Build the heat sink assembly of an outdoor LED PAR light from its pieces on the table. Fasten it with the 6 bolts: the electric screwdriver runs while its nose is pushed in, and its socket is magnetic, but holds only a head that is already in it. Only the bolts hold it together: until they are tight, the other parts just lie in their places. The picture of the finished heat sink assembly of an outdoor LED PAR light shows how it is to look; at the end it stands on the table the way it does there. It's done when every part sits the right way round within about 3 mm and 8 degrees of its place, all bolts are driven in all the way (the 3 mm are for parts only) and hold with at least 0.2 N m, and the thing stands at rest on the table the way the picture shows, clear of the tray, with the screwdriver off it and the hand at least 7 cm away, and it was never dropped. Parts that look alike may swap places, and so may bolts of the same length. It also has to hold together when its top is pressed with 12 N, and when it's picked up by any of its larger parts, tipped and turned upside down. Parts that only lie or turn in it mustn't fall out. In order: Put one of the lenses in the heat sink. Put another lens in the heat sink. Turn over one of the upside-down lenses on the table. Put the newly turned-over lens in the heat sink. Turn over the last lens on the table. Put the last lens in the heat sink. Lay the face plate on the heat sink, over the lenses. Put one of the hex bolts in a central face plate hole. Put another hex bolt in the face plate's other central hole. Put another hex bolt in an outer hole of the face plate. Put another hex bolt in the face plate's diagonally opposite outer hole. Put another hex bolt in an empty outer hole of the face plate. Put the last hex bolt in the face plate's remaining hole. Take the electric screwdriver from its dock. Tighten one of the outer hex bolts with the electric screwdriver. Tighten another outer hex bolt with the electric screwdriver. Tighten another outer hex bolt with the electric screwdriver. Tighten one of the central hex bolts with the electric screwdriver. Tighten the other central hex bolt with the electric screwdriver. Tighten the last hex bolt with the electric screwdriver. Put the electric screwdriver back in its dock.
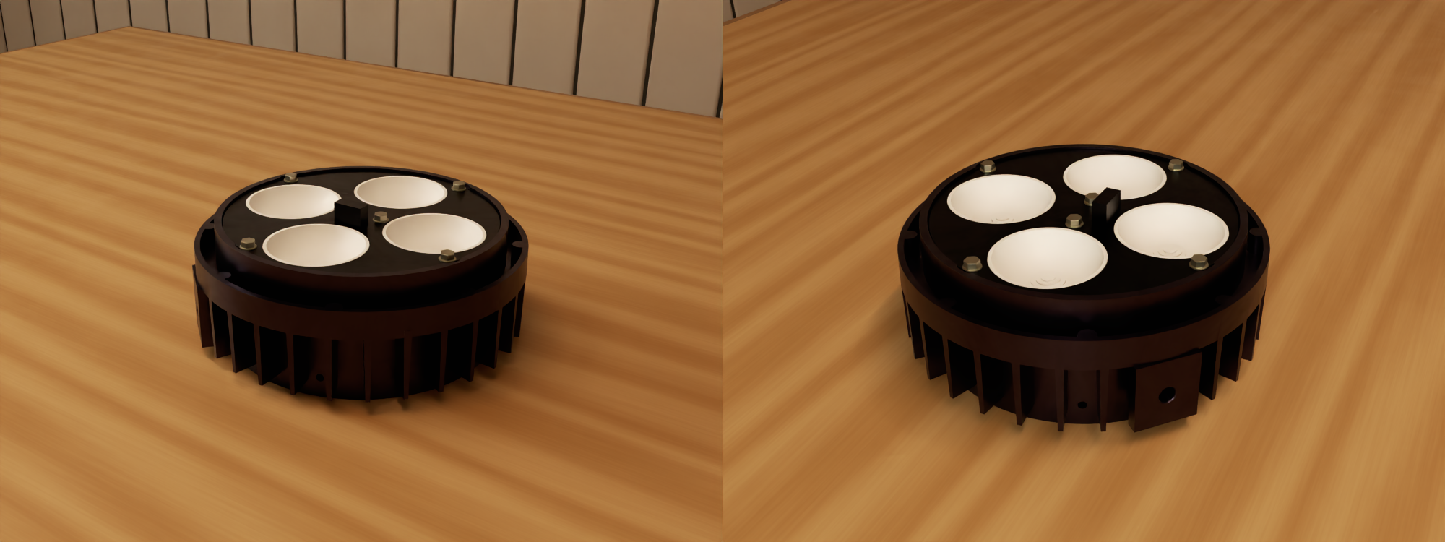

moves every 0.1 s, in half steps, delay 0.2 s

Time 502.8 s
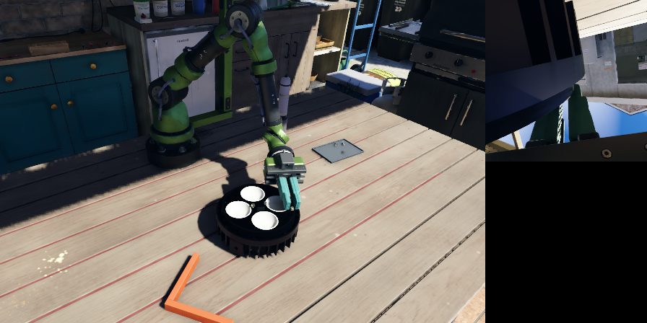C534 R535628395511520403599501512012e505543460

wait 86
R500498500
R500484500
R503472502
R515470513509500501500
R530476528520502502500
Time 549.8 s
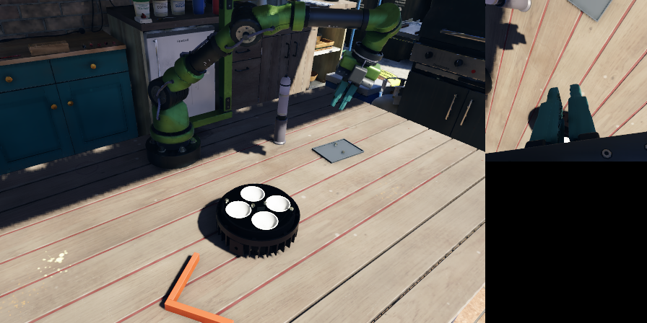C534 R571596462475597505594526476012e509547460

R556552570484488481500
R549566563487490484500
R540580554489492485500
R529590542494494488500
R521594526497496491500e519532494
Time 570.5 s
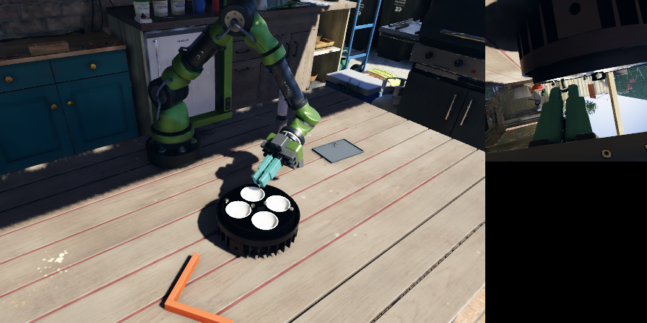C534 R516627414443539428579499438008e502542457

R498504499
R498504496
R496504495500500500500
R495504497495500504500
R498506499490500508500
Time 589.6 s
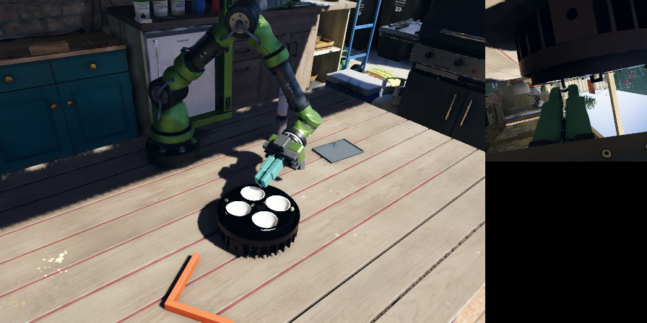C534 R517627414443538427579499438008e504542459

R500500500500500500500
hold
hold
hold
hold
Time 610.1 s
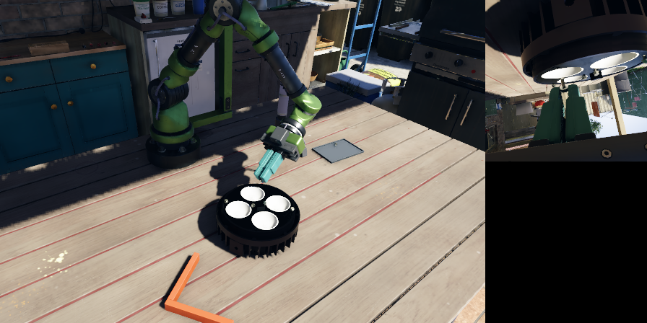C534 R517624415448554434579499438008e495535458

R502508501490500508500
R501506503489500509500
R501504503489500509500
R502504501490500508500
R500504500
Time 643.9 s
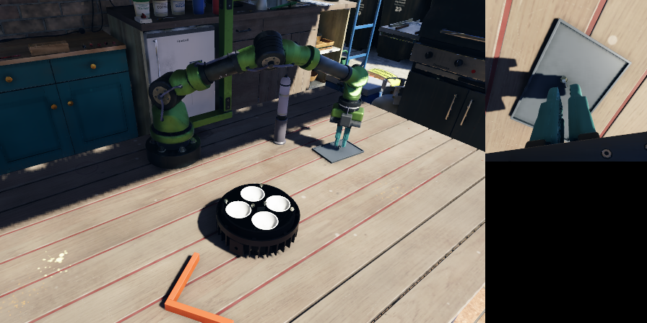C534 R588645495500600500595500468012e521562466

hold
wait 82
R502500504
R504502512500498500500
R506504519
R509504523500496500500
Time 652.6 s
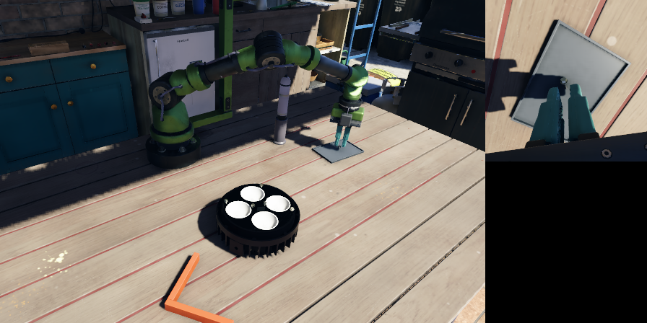C534 R588645496500600500595501467012e521563467

R507508522
R506514516500496500500e508516503
R504518508
R501516503
R501510503
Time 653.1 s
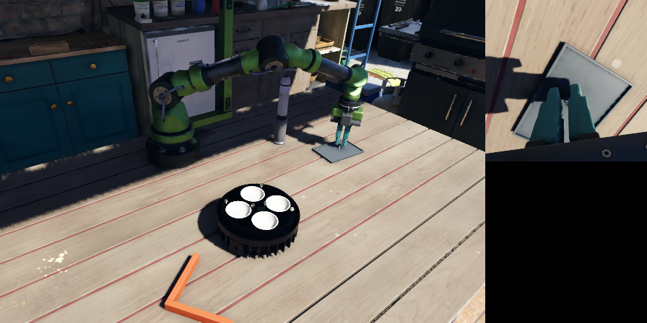C534 R590648501499600500596501470012e523567470

hold
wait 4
R499500497
R499500497500500500488
hold
hold
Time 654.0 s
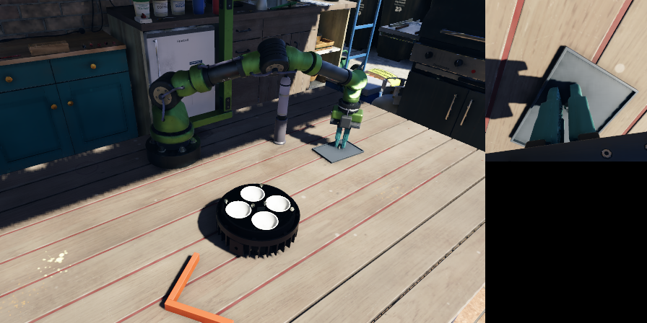C534 R590649501499600500595501470012e524567470

hold
hold
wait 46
R500494500
R498480499
R499462497
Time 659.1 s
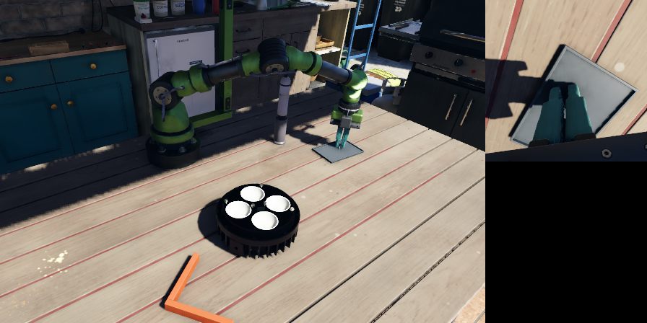C534 R590649501499600500595501470008e523567470

R499444494501500498500
R494434481502502497500
R485434458505506496500
R478442436509510494500
R472454420511512491500e444452425
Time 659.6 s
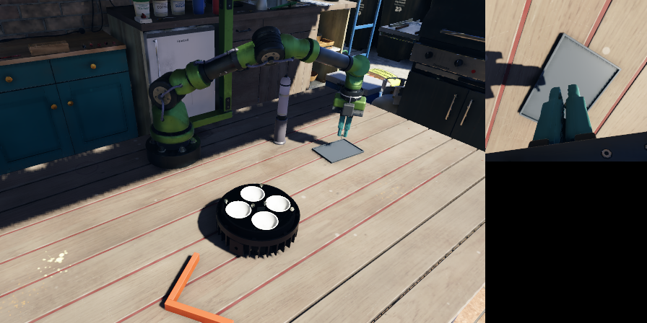C534 R588632494503600503595498467008e518557466

R468468412512514489500
R463480409512514489500
R460484410512514489500
R457486410515514489500
R456490412515516489500e423482440
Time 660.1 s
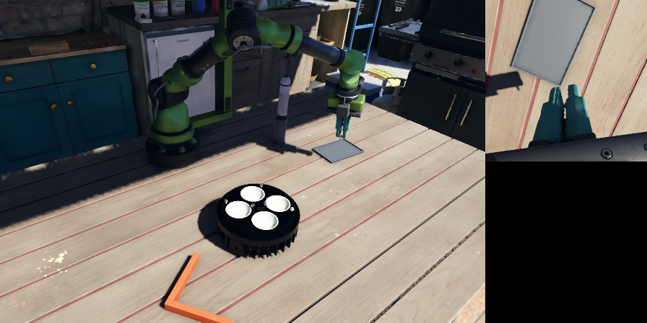C534 R578625470515598514589493454008e500545446

R455492413513516487500
R454492415513516487500
R452492414516516487500e419500452
R452494414516516487500
R448494413515516486500
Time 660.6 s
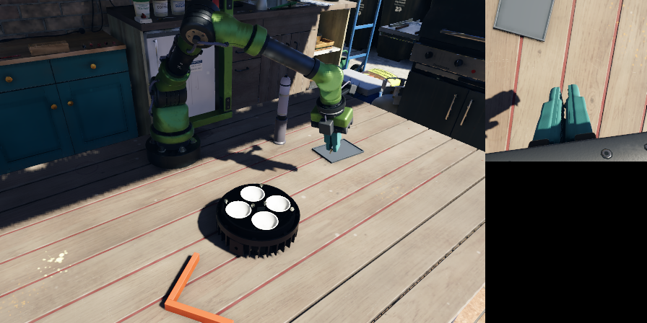C534 R567623448529593524580490441008e477542431

R444492415515518486500e411516460
R442494419517518485500
R442498419517518485500
R443498417516518487500
R445498418516518487500
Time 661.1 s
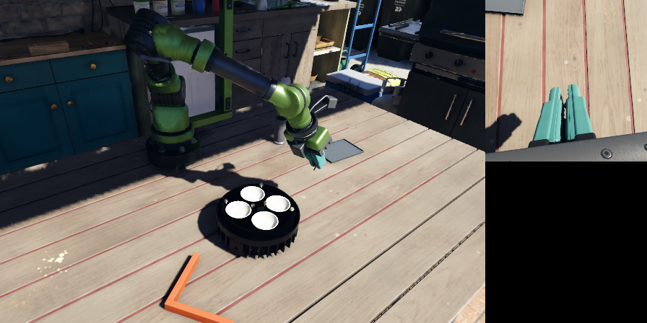C534 R551621424546583531567489427008e453546421

R446498417517518485500e425546475
R446496417516518484500
R443498417516518484500
R441500420516516487500e449532497
R441500428516516487500e466514503
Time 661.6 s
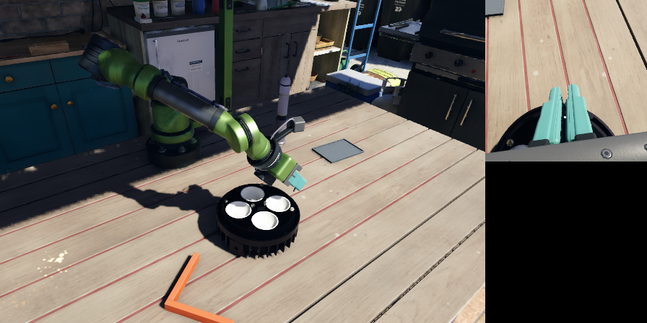C534 R536620401563570533552493415008e433558416

R445500435513514487500e479496510
R447504447510514490500e494484513
R453506458508512491500e500482510
R461510468507508493500e499492504
R473514476506506495500e501502498
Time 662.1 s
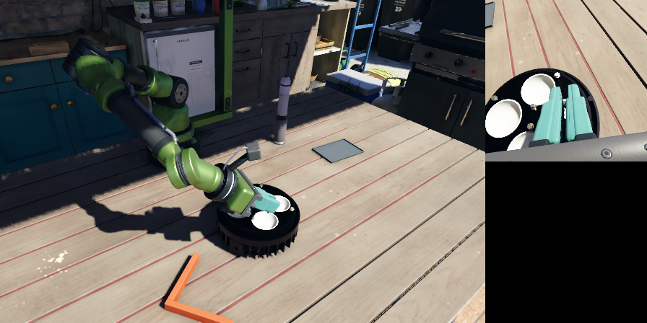C534 R521620384575558532540499408008e428557418

R485518487
R493518495e503504495
R498510499500500500500
hold
hold
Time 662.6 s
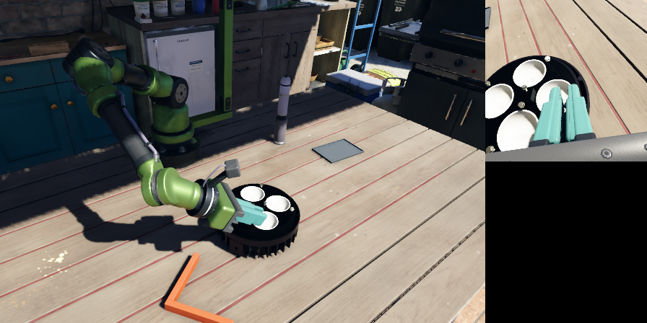C534 R517624381577555532537501407008e428558417

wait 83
R500504500
R497508501
R496510502e504496501
R497510501
R500508500e510494500
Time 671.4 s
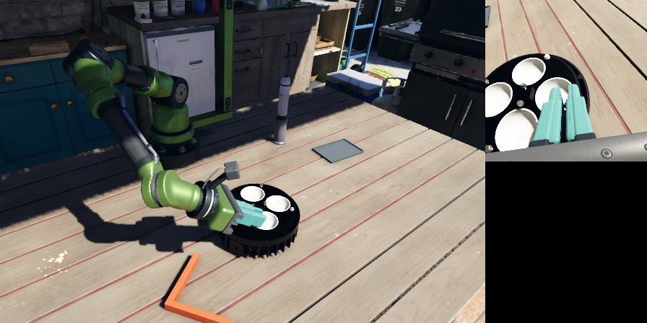C534 R516626381577555532537501407008e428558417

R500506500
R500506500e510494500
R500506500
R500504500e510494500
R500504500
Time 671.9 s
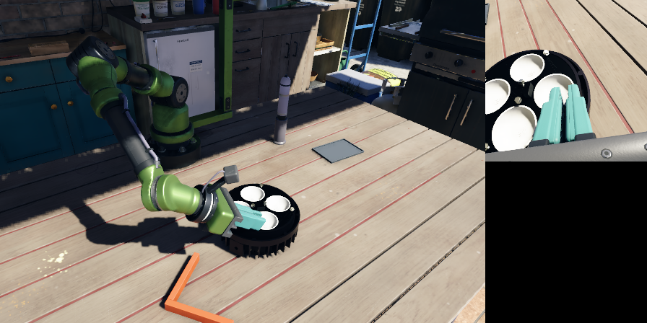C534 R516627381578555532537501407008e431557417

Re512492501
R502506501500500500500
R503506502501500498500e508498498
R500504500504500491500e503506495
R500498500507500483500e497516491
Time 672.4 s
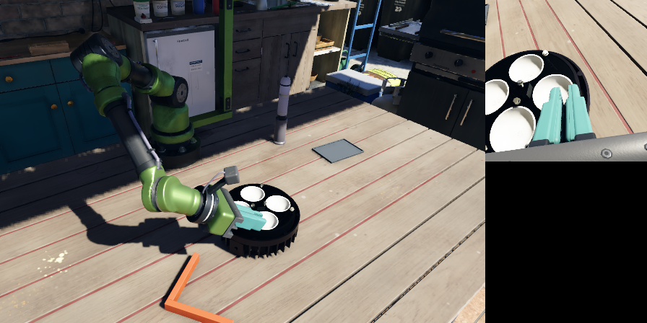C534 R517628381579553532537500407008e433556417

R498500499509500477500e494524488
R496500499510500475500e492528487
R496500499509500477500e493528485
R496500499510500478500e496528488
R497502498507500483500
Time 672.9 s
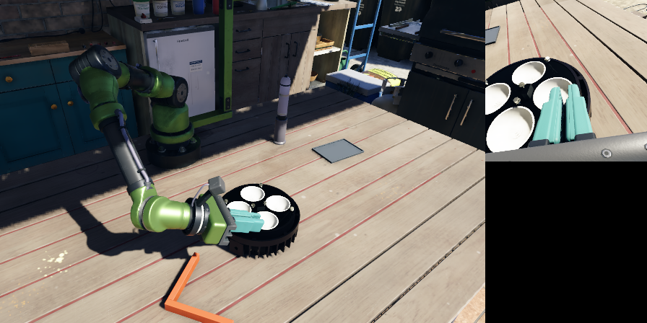C534 R516628381588532535537500407008e432562414

R499502497505500489500e503514492
hold
R500502500
R500502500498500499500
hold
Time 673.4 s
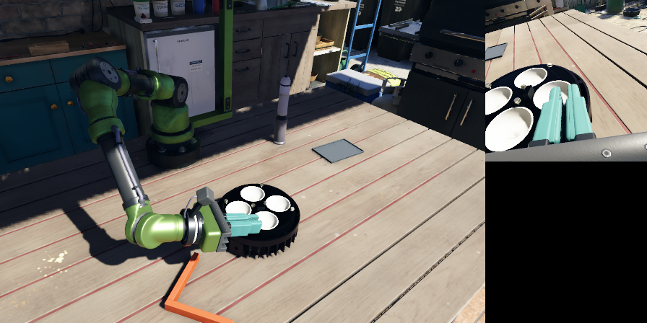C534 R515628380590525536537501407008e432566412

hold
hold
hold
hold
R500500500500500500514
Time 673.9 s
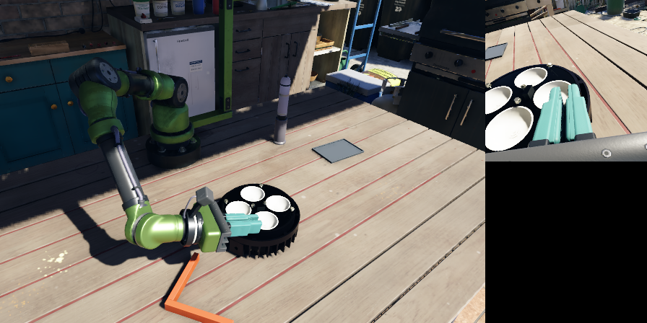C534 R515628380590524536537500407008e432566412

R500500500500500500504
hold
hold
hold
hold
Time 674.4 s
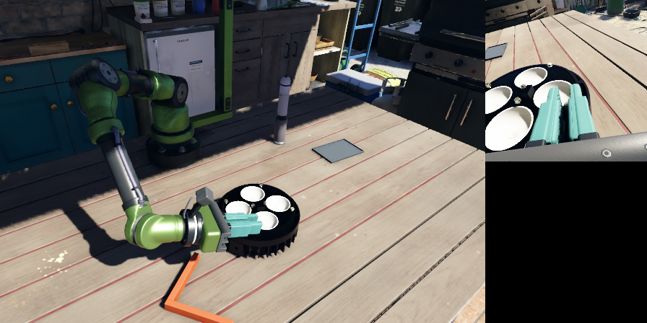C534 R515628380590524536537500407012e432566412

hold
hold
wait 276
R500490500e508488503
R501474498500500500540e519472508
R503456499499500502540e526456515
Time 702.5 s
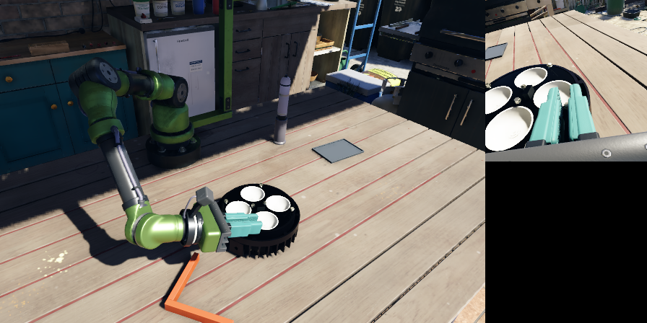C534 R515627380590524536537500407012e432565412

R503440502500500500540e526446523
R507426507501500503540
R516418516500500507540
R531422533497502512529
R544432552494502520500
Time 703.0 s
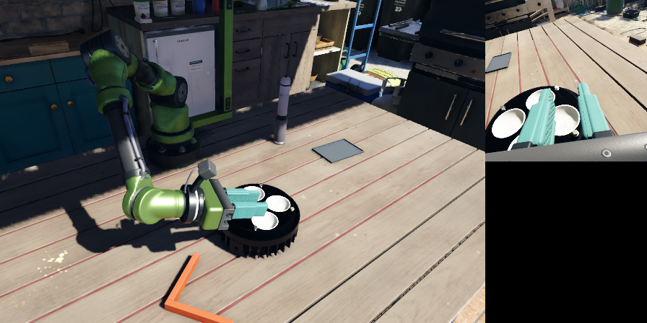C534 R518608383589529535537501407051e439550420

R553448568495502525500
R557462576492504529500
R558474578491504530500
R555484582493504532500
R552490584492504533500
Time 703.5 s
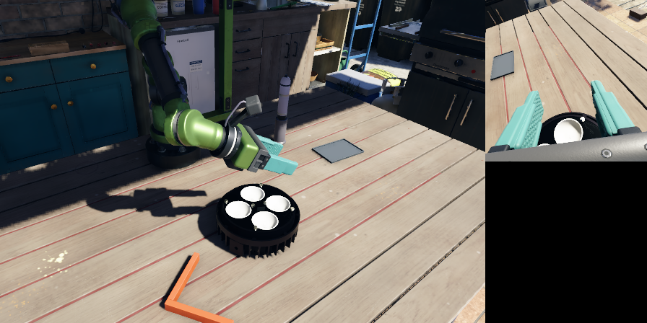C534 R532596401581551530533503406058e451529442

R550492583491504535500
R548494586491504535500
R544494591493504534500
R544496591492504536500
R545496589492504536500
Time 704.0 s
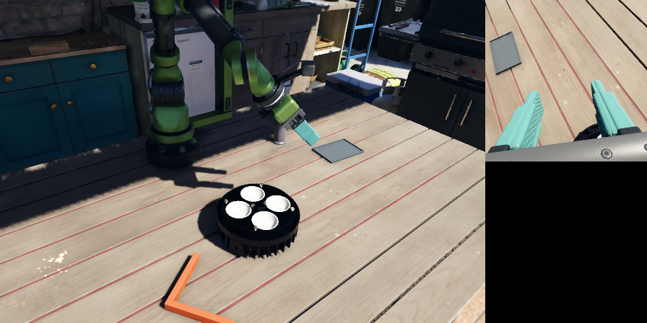C534 R546595428558579522528506404058e459521463

R541496592491504535500
R535500594491506535500
R529500595492506536500
R525500595492506536500
R522500595491506535500
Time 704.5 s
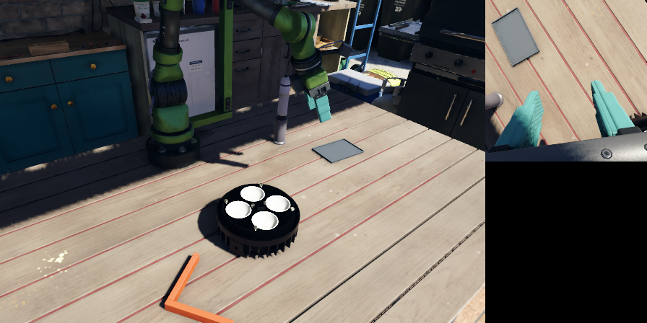C534 R556594454528595512522506403058e466521467

R519500596491504535500
R518500597491504535500
R517500599492504533500
R514500599492504533500e589540512
R510500599493504532500
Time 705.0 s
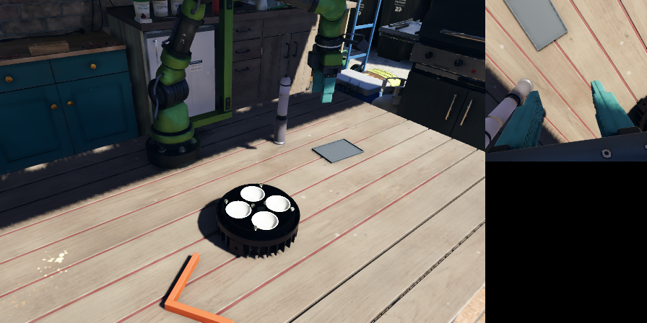C534 R561594478499600503517504402058e485527467

R505502591494504527500
R503502580495504525500
R501502566495502521500
R500500553496502517500
R499498540498502513500
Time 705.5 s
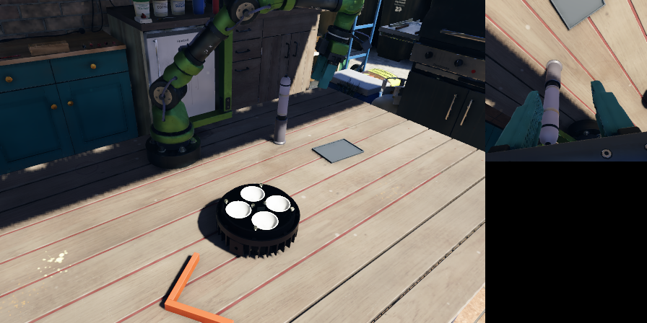C534 R562594502473596497513501401058e505539477

R498498530499500509500
R499498519499500504500
hold
hold
hold
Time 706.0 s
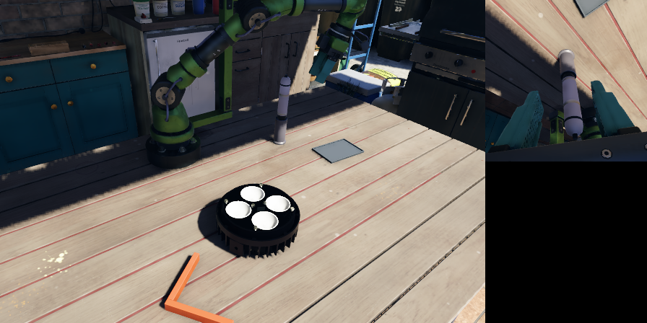C534 R562594509466594496512500401058e509544483

R500500500
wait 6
R496504499
R484508499499500494500
R471514497501500488500
R460522494503500485500
R453528494504500481500
